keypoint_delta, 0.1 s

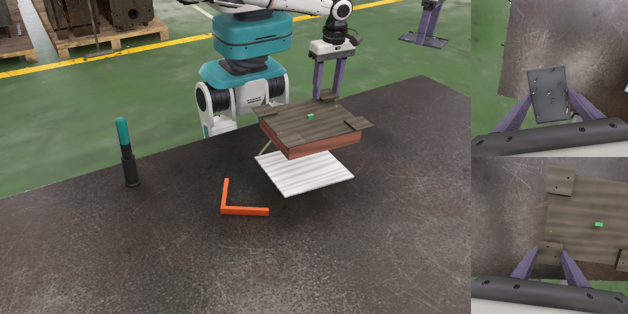R 278 598 1148, 0 100 0, -93 0 -38, 58. L 666 525 1425, 0 100 0, -63 0 -78, 96. Base. Camera 802, 0 59 81, 100 0 0

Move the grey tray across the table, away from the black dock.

R500504498493499495511500503 L499497500507499508494499492 B500500500
